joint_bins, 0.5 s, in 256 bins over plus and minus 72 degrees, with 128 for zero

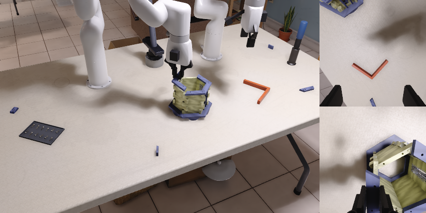R joints 67 -6 -27 133 -3 52 -88, 383 -59 931, 0 0 -100, 76 65 0, 19. L joints 39 -25 -22 132 -10 71 -91, 410 253 1031, 0 0 -100, -92 38 0, 89. Camera 1307 -566 1572, -72 33 -62, 42 91 0

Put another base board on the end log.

128 131 128 129 129 125 126 34 128 128 128 128 128 128 128 255
